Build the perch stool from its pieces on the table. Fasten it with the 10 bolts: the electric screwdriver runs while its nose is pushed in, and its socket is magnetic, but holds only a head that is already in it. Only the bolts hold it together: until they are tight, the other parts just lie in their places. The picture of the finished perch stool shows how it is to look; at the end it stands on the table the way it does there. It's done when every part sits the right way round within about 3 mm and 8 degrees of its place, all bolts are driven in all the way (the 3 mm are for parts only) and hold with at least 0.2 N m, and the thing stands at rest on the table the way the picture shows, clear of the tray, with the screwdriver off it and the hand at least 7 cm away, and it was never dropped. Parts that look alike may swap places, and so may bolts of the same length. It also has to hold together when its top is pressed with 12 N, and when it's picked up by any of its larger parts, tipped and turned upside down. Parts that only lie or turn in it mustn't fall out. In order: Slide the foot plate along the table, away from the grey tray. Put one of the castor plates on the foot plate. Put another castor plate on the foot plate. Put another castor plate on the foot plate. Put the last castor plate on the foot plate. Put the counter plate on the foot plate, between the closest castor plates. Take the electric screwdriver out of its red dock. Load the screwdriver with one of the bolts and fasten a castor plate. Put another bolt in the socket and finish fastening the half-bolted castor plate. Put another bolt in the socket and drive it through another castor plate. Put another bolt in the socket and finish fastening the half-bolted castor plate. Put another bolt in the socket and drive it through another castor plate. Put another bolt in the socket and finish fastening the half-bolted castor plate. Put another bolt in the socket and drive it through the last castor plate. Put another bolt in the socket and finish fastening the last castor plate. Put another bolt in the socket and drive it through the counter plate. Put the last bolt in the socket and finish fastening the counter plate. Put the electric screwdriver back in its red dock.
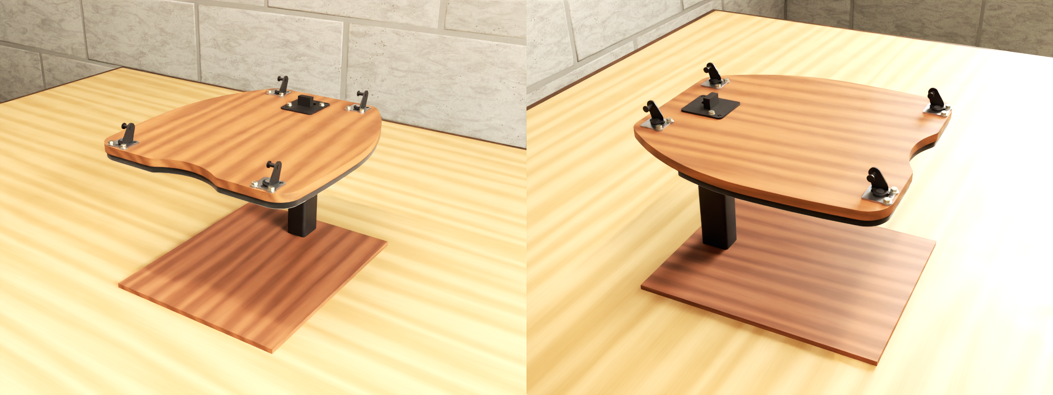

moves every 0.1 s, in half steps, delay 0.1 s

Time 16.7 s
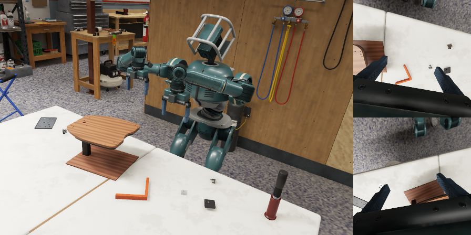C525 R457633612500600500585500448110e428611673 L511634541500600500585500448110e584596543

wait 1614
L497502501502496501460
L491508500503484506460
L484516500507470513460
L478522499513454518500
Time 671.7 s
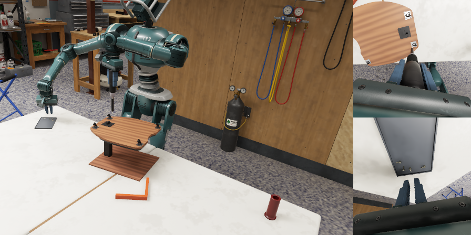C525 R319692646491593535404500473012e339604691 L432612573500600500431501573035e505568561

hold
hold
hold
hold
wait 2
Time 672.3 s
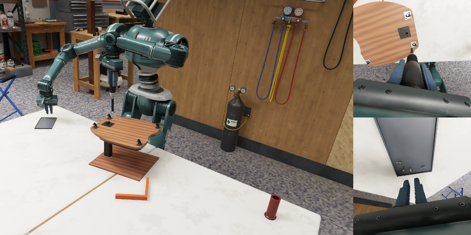C525 R319692646491593535404500473012e339604691 L432612573500600500431501573035e505568561

hold
hold
hold
hold
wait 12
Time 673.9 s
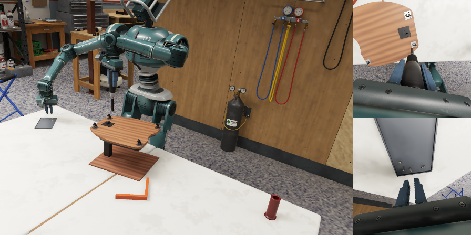C525 R319692646491593535404500473012e339604691 L432612573500600500431501573035e505568561

hold
hold
hold
hold
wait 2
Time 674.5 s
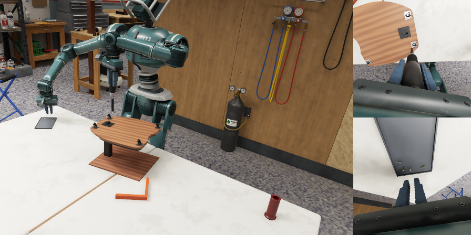C525 R319692646491593535404500473012e339604691 L432612573500600500431501573035e505568561

hold
hold
hold
hold
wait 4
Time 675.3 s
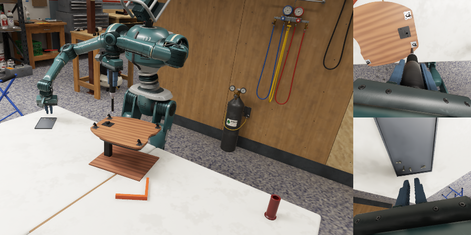C525 R319692646491593535404500473012e339604691 L432612573500600500431501573035e505568561

hold
hold
hold
hold
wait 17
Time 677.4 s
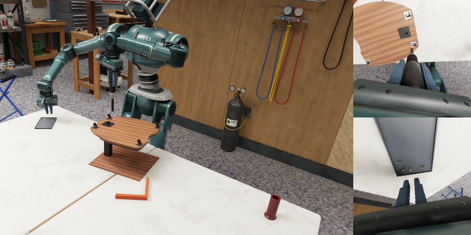C525 R319692646491593535404500473012e339604691 L432612573500600500431501573035e505568561

hold
hold
hold
hold
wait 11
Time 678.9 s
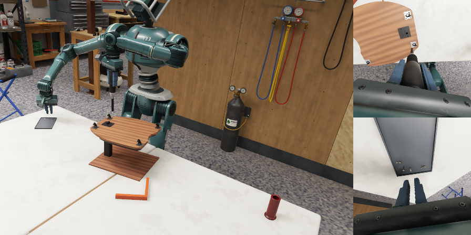C525 R319692646491593535404500473012e339604691 L432612573500600500431501573035e505568561

hold
hold
hold
hold
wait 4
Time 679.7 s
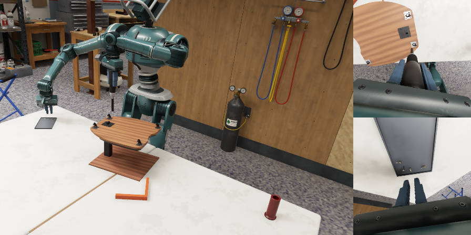C525 R319692646491593535404500473012e339604691 L432612573500600500431501573035e505568561

hold
hold
hold
hold
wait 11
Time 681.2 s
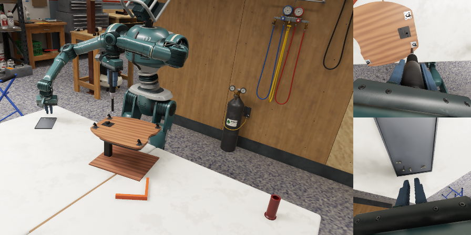C525 R319692646491593535404500473012e339604691 L432612573500600500431501573035e505568561

hold
hold
hold
hold
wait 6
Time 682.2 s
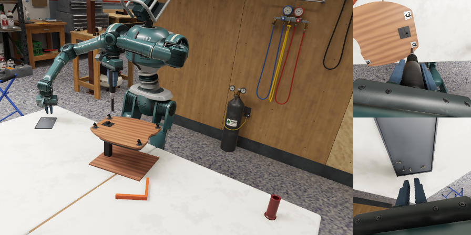C525 R319692646491593535404500473012e339604691 L432612573500600500431501573035e505568561

L500500500
L503504499
L503510499
L502514501
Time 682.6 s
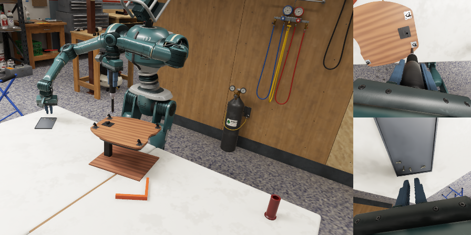C525 R319692646491593535404500473012e339604691 L432613572500600500431501573035e506568561

L499518502
L501520503
L502520501
L500516500
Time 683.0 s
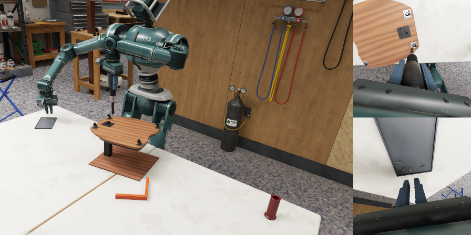C525 R319692646491593535404500473012e339604691 L432617573501600500432501573035e506570560

L497510501
L496508503
L495504502
L496500500
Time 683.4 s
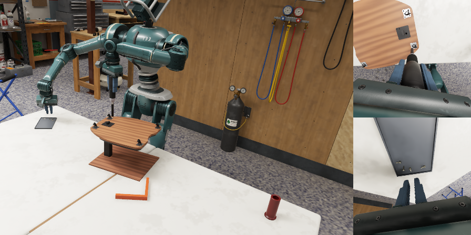C525 R319692646491593535404500473012e339604691 L432619573500600500431501573035e506571560

hold
L502502497
L505502498
L506502501
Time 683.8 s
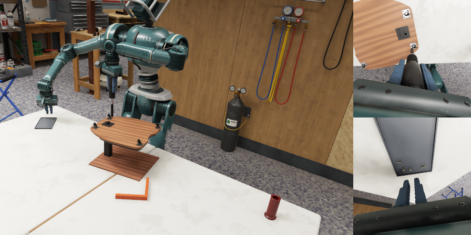C525 R319692646491593534404500473012e339604691 L432619573500600500431500573035e505571560

L501502503
L498500503
hold
hold
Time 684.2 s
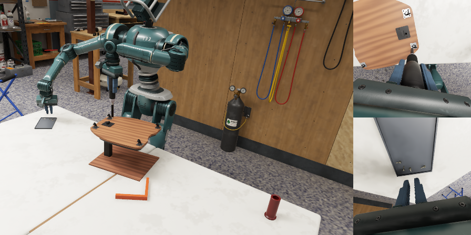C525 R319692646491593535404500473012e339604691 L432620573500600499431501573035e506572560

L500498500
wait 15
R500502500 L500500500
R500506500 L500506500
R502510501 L500510500
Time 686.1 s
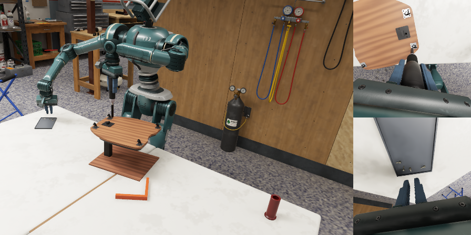C525 R319692646491593535404500473012e339604691 L432620573500600499431501573035e505572560

R500518500500502500500 L502510501
R498522499 L502512501
R498524499 L500512500
R500522500
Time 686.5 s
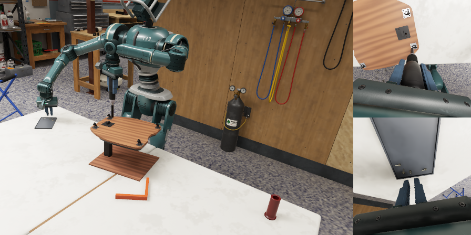C525 R319696646491593535403500474012e340606690 L432621573500600499431501573035e506572560

R500520500
R498514499
R499510497
R499508497 L501508503
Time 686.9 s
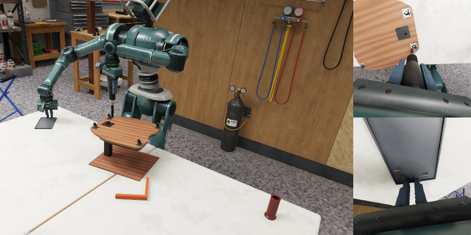C525 R319700646491593535403500474012e341608688 L432622573500600499431501573035e505573560

hold
hold
hold
R500502500500500500488
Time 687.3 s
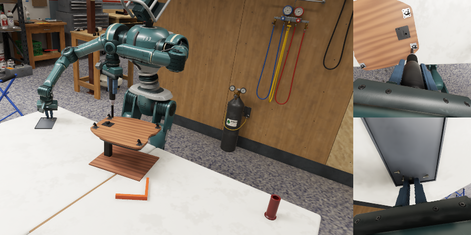C525 R319701646491593535403500474012e341609688 L432622573500600499431501573035e506572560

hold
hold
hold
L500510500
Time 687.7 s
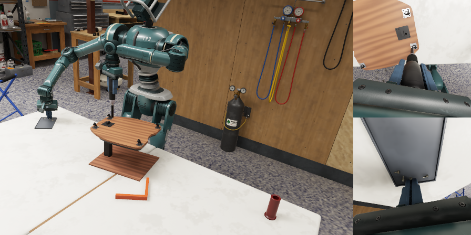C525 R319701646491593535404500474002e341609688 L432622573500600499431501573035e505573560

hold
hold
L500508500
hold
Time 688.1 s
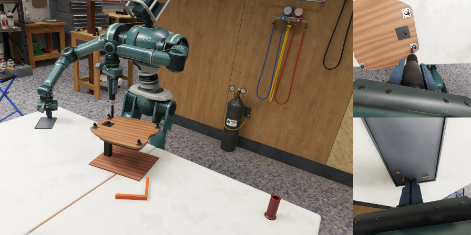C525 R319701646491593534404500474002e341609688 L432622573500600499431501573035e506573560

hold
R499496502
R499484502 L501508498
R498470499
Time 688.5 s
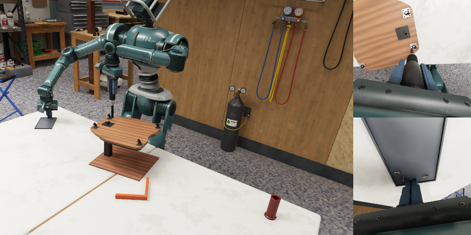C525 R319700646491593535404500474002e341608688 L432622573500600499431501573035e506573560

R501462498 L502508501
R502464501
R502474501
R500486500 L500508500
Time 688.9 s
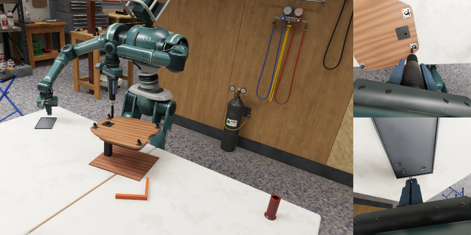C525 R319693646491593534404500474002e339605691 L432622573500600499431501573035e506573560

R500494500
hold
hold
hold
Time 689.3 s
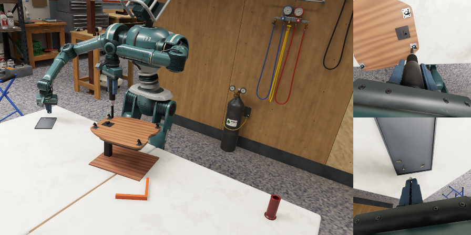C525 R319691647491593535403500474002e339604692 L432622573500600499431501573035e506573560

hold
L501508503
hold
hold
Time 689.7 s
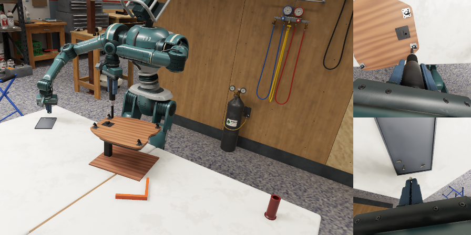C525 R319691646491593535403500474002e339604692 L432622573500600499431501573035e506573560

L500508500
hold
hold
hold
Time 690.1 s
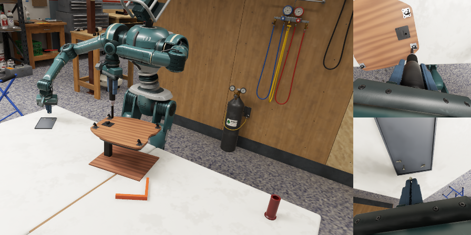C525 R319691646491593535403500474002e339604692 L432622573500600499431501573035e506573560

hold
hold
hold
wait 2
L500502500
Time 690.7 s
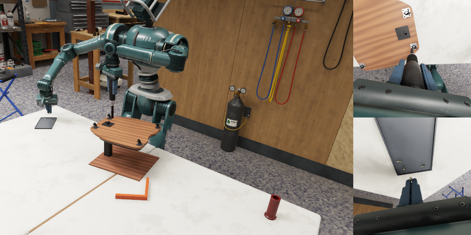C525 R319691646491593535404500474002e339604692 L432622573500600499431501573035e506573560

L500490500
L502478501
L502464501
L503456499
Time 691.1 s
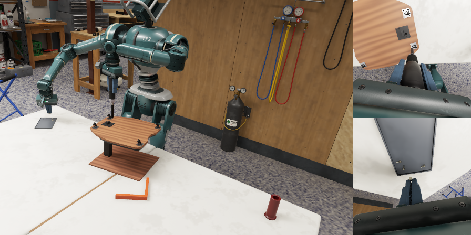C525 R319692646491593535404500474002e339604692 L432620573500600500431501573035e506572560

L500460500
L500468500
L500476500
L501484498
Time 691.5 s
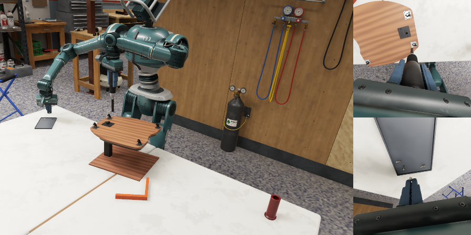C525 R319691646491593535403500474002e339604692 L432612573501600500431501573035e505568560

hold
L500496500
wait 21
R503500499
R515494490497496494500 L495494502500504500500
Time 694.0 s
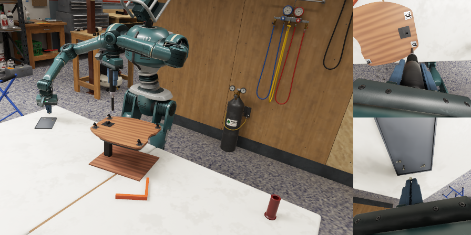C525 R319691646491593535403500474002e339604692 L432611573500600500431501573035e505568561

R532488479493492484500 L489488503500510500500
R552480460487488474500 L483484506500514500500
R569472447482484467500 L475484511500518500500
R585464433475480463500 L466484516500522500500
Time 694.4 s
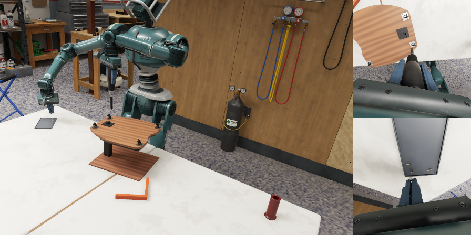C525 R326689642499595530405509469002e339603692 L430609573501600500436501577035e503567561

R595460427471478461500 L458482518500526500500
R598460426469476460500 L452484521500530500500
R599460425467476461500 L443486524499534502500
R595460427465478464500 L440494522499536502500
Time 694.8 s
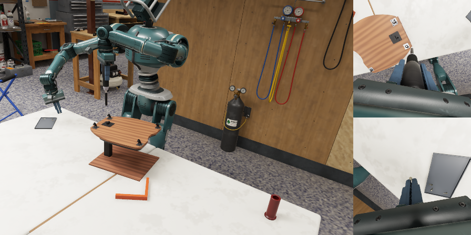C525 R345681627522597512417525451002e339603691 L422606577501600500451501587035e494565562

R592456430464478466500 L441498520500536500500
R588454428463478468500e503508486 L446506518500532500500
R588454423460480469500 L452512517501530503500
R587454422457482470500 L460516514501528503500
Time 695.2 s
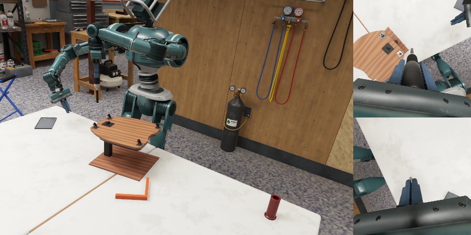C525 R364672612545589494434529431002e340606689 L409606581501600499475501597035e482565566

R587452422456482471500 L465516513500526500500
R583454429456484476500 L470518513500524500500
R576460437460488478500 L474518510500520500500
R568466448465490481500 L477516508500516500500
